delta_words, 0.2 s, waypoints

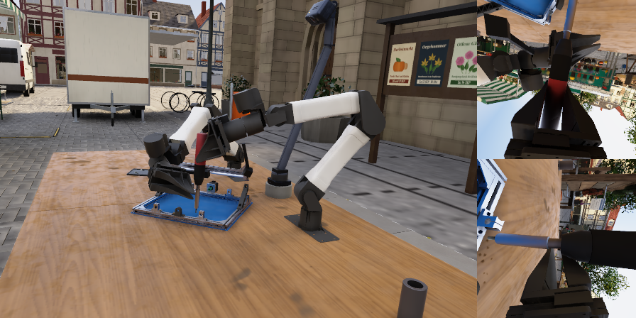R -113 302 913, 45 21 -87, 29 -95 -8, 13. L -96 213 965, -93 37 -4, 4 0 -100, 31. Camera 408, 1 21 98, 100 -5 0

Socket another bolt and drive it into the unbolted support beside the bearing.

R left 8 down 5 away 2 cw 1 L right 0 tipaway 0 close 10
